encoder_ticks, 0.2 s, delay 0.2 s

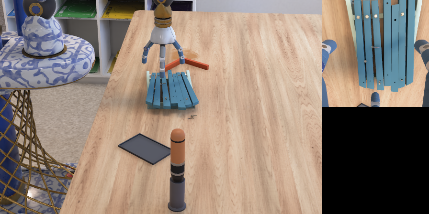R joints -3 30 -6 111 5 39 21, 489 -19 117, 0 0 -100, 89 -46 0, 140, tips 0 -78 147, 68 39 147, -68 39 147. Torso joints 521. Base. Camera 615 -1759 903, -7 87 -48, 100 8 0
2017,2386,1975,3313,2102,2497,2286,140,0,-78,147,68,39,147,-68,39,147,521,0,0,2048

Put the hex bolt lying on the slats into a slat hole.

1973,2402,1924,3320,2150,2482,2469,100,0,-60,149,45,26,150,-45,26,150,521,0,0,2048
